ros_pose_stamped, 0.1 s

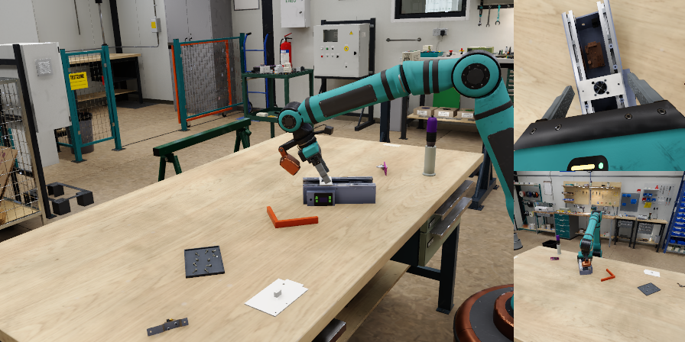R 732 0 848, -44 -18 -88, -37 93 0, 98. Base. Camera 205 1479 1361, 45 -84 -30, -89 -46 -5
pose: {position: {x: 0.7315, y: -0.0002, z: 0.8475}, orientation: {x: 0.185, y: -0.952, z: 0.046, w: 0.238}}
gripper: {position: 0.0976}
base: {forward: 0.0000, left: 0.0000, turn_left: 0.000}

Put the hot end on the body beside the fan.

pose: {position: {x: 0.7314, y: -0.0004, z: 0.8644}, orientation: {x: 0.185, y: -0.952, z: 0.046, w: 0.239}}
